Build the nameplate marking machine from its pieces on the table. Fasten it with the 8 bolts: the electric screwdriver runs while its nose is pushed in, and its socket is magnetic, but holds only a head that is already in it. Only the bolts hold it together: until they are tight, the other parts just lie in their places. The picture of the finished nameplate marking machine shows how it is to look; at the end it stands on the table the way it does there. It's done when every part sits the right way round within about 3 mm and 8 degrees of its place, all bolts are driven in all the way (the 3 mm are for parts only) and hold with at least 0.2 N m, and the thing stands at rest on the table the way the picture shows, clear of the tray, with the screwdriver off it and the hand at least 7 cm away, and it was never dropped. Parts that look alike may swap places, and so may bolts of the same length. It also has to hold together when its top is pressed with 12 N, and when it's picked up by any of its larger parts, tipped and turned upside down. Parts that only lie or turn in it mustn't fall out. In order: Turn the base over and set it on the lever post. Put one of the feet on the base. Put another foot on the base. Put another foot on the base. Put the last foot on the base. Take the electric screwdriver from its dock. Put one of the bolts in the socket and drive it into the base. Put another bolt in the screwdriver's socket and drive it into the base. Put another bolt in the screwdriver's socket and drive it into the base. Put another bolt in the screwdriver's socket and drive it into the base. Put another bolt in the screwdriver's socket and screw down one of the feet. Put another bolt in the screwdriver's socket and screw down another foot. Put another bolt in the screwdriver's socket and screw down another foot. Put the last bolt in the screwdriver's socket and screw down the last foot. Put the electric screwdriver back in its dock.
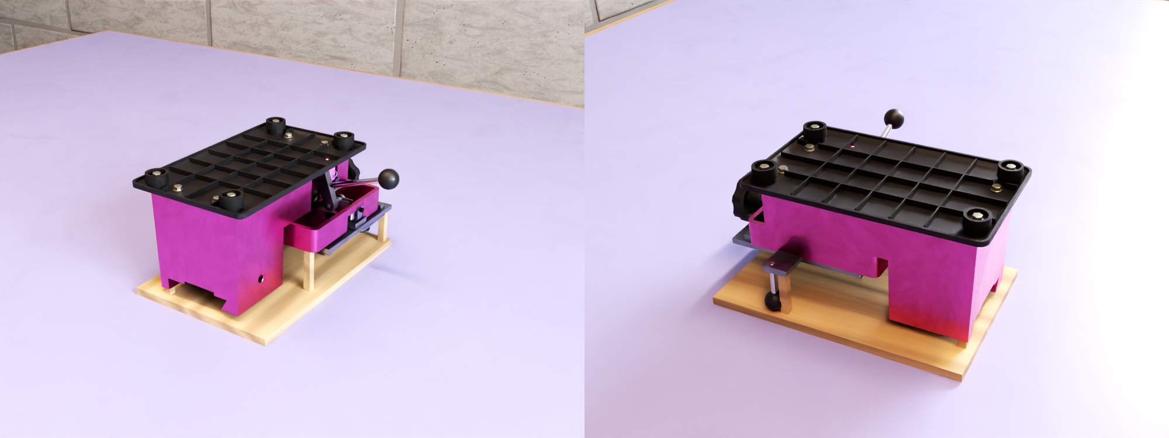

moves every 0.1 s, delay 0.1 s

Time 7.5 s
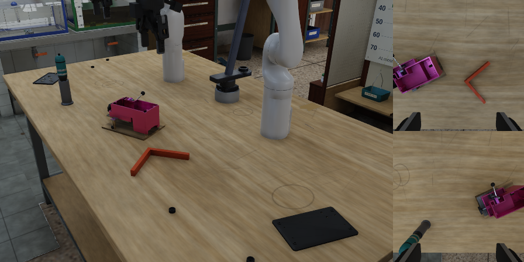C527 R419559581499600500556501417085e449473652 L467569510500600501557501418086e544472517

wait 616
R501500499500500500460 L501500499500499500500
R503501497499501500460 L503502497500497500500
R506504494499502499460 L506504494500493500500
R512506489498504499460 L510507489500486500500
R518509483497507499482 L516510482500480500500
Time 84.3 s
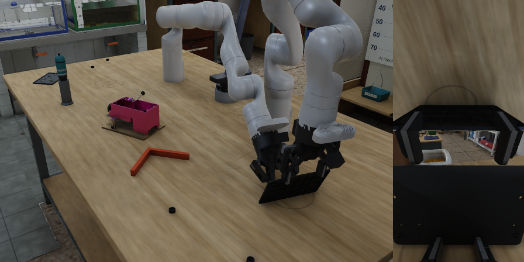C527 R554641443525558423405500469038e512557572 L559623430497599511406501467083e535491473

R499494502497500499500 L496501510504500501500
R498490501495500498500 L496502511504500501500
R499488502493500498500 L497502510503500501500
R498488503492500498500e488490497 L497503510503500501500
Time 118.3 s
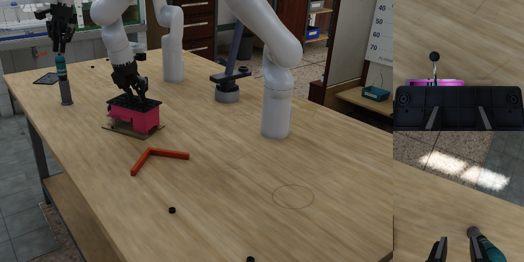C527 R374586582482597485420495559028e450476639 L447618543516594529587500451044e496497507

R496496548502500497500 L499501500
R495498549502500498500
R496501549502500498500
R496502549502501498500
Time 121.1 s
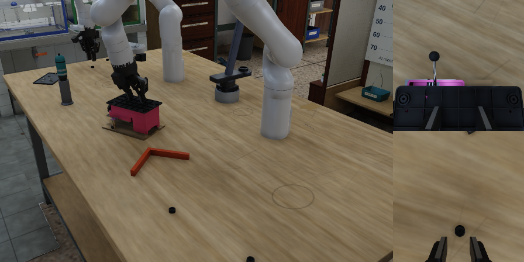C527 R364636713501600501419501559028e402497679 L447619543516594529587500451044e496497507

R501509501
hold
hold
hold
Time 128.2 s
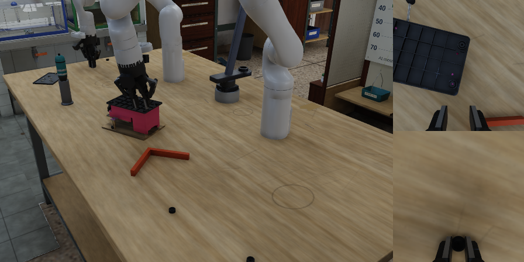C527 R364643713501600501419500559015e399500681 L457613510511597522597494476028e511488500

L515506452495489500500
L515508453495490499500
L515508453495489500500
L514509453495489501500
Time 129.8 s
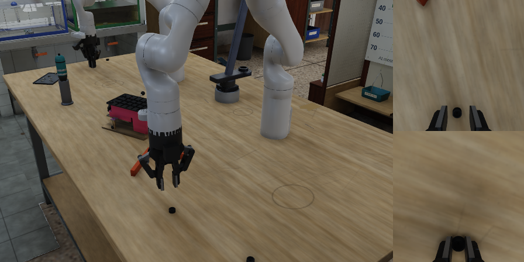C527 R364643713501600501419500559015e399500681 L481632433500600502592500539028e519498473

L503514490499497500500
L502516495
L500514498
L501509499
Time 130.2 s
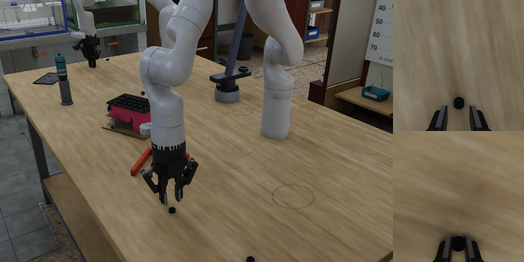C527 R364643713501600501419500559015e399500681 L482638428500600500591500542028e517502470

hold
hold
hold
hold
hold
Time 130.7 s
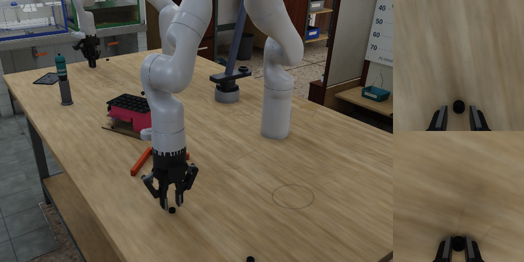C527 R364643713501600501419500559015e399500681 L482639428500600500591500542028e517502469

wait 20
R500497500 L500501500
R500493500 L500503500
R500486499 L500506501
R501482497 L501507501
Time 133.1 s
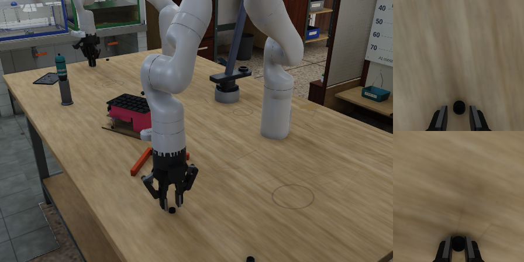C527 R364640713501600501419500559015e401498680 L482640428500600500591500542028e516503469

R503483491 L500506500
R507490484e508491484 L500505499
R510494476
R514495470 L500501500500500500472
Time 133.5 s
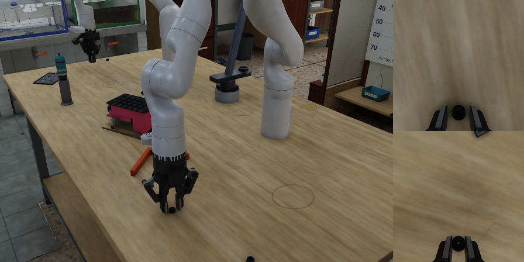C527 R367635706501600501419500559015e405493674 L482642428500600500591500542028e516504468

R517494462
R520494456
R521493453
R521493452
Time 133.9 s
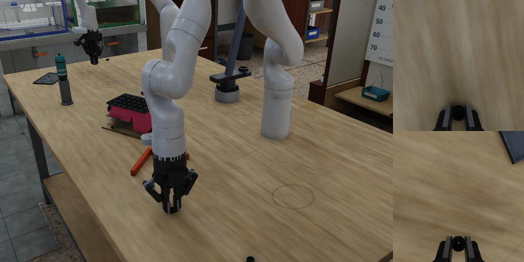C527 R375632689501600501419500559015e413487664 L482642428500600500591500542015e516504468

R521492452
R521492453
R521493453e525490471
R521494452
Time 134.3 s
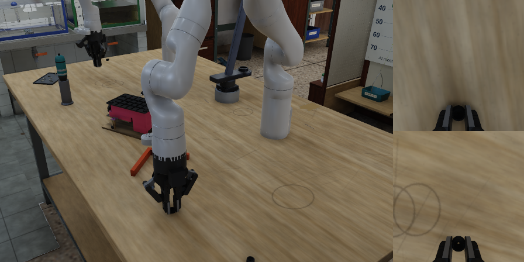C527 R383629668501600501419500559015e424482652 L482642428500600500591500542015e516504468

R521494451
R520493452
R521493453
R521493453
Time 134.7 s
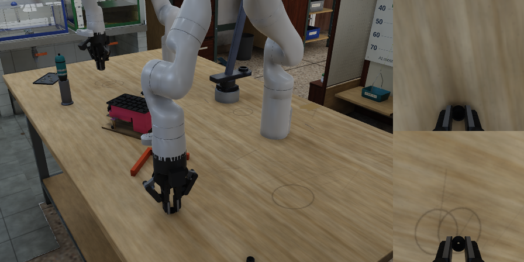C527 R391626650501600502419500559015e432480644 L482642428500600500591500542015e516504468

R522494452
R521494451
R521493452
R520492452e524499484
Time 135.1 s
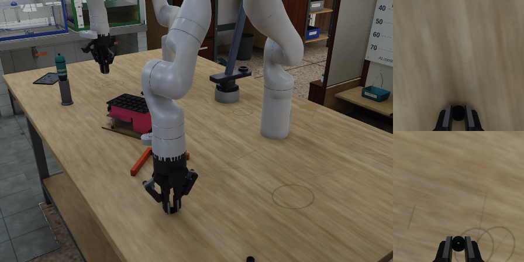C527 R401623627501600502419500559015e446477636 L482642428500600500591500542015e516504468

R521492452
R522493452
R521493452
R521493453500500499500
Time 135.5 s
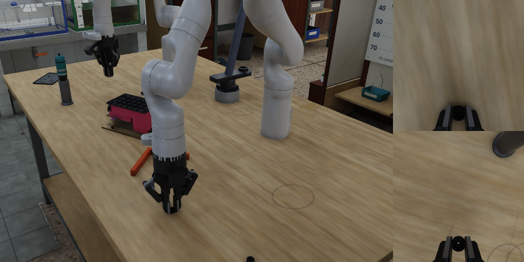C527 R410620607501600502419499559015e455478629 L482642428500600500591500542015e516504468

R521493453
R521494453e517506482
R521494453
R521494452
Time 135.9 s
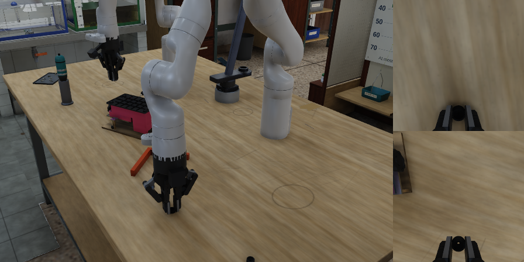C527 R419617587501600502420500559015e463480622 L482642428500600500591500542015e516504468

R522494452
R521494453
R519494456
R517494461
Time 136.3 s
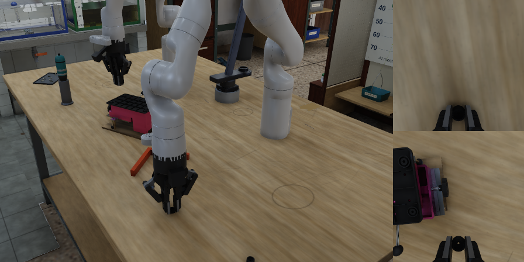C527 R428614567501600502419500559015e468484614 L482642428500600500591500542015e516504468

R515496468
R512498475
R507503484e505507489
R504508491
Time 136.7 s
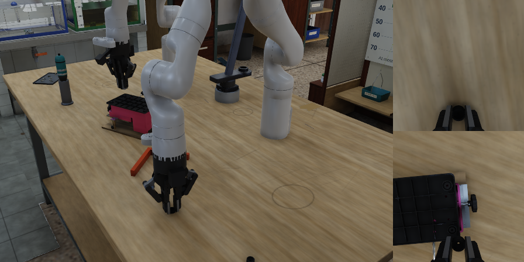C527 R433614556501600502419500559015e471487608 L482642428500600500591500542015e516504468

R501511497
R500510499
R499506500
hold
